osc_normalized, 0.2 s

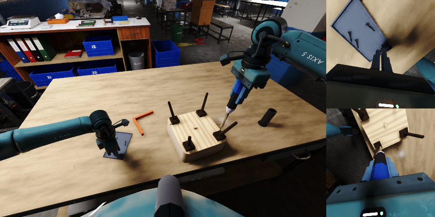R 501 -246 298, 0 2 -100, 99 17 0, 31. L 416 230 39, 0 0 -100, -83 -55 0, 6. Base. Head 2 43. Camera 113 3 598, 73 3 -68, 4 -100 0

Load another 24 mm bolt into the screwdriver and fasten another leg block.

[0.007, -0.024, -0.013, -0.010, 0.005, 0.004, 0.99, 0.000, 0.000, 0.000, 0.000, 0.000, 0.000, 0.85, 0.000, 0.000, 0.000, 0.000, 0.000]
